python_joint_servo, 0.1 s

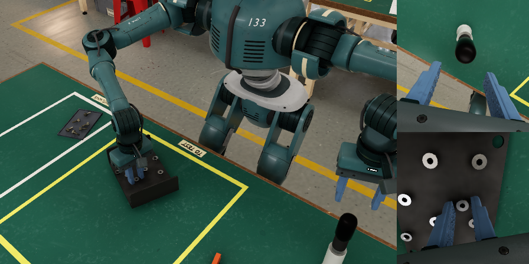R joints 78 25 -96 87 -101 78 -16, 478 -92 32, 0 0 -100, 98 -17 0, 22. L joints 129 82 -115 99 -83 103 -144, 388 470 261, 0 0 -100, 34 -94 0, 58. Torso joints 354. Base. Camera 964 535 867, -59 -47 -65, -62 79 -1
right.servo_j([1.357, 0.444, -1.680, 1.523, -1.757, 1.364, -0.285])
right.gripper.move(0.022)
left.servo_j([2.260, 1.433, -2.014, 1.725, -1.441, 1.796, -2.506])
left.gripper.move(0.058)
torso.move(0.354)
base.move(0.000, 0.000, 0.000)

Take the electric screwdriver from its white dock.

right.servo_j([1.384, 0.453, -1.664, 1.545, -1.736, 1.393, -0.279])
